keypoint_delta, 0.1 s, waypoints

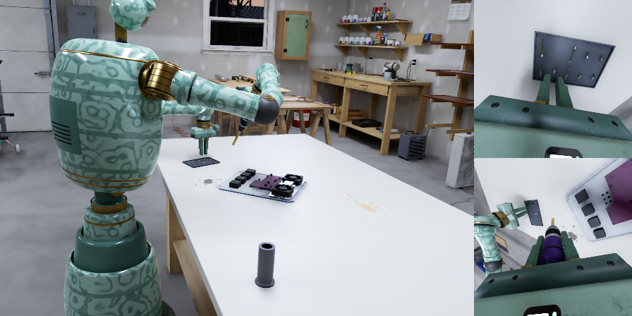R 47 307 1588, -35 87 36, 60 50 -62, 32. L -139 516 1824, 1 100 0, -83 1 -56, 12. Base. Camera 557, 1 28 96, 100 -4 0

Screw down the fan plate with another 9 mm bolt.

R499500500520516481481484521 L500505501500499497500499497 B500500499
